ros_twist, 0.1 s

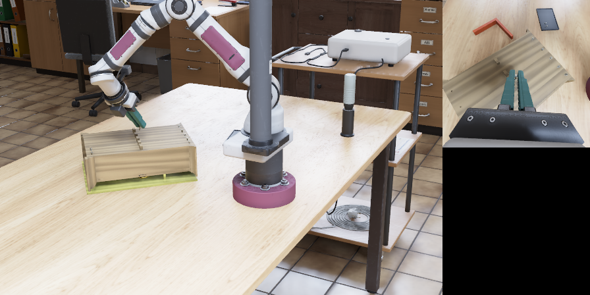R 393 14 912, 3 -65 -76, -100 -5 0, 6. Camera -715 1460 1517, 47 -81 -35, -87 -49 -2

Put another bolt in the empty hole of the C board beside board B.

twist: {linear: {x: 0.088, y: 0.201, z: -0.019}, angular: {x: -0.39, y: -0.11, z: 0.45}}
gripper: {position: 0.000}
